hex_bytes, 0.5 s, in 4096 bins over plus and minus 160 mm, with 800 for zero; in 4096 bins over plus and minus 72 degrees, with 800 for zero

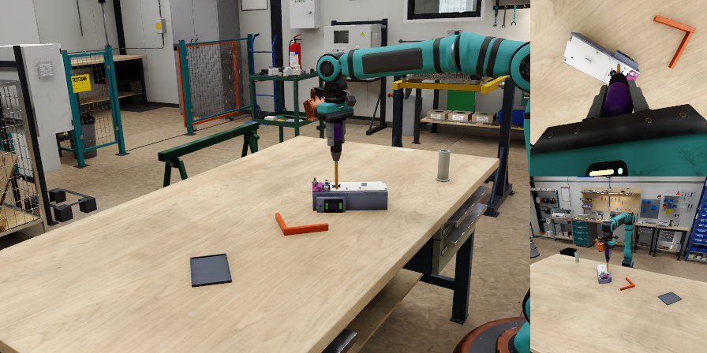R 201 374 1521, 1 100 -1, -79 1 -61, 34. Base. Camera 1361, -1 30 95, 100 5 0

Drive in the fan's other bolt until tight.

800800800800800800FD3800800800
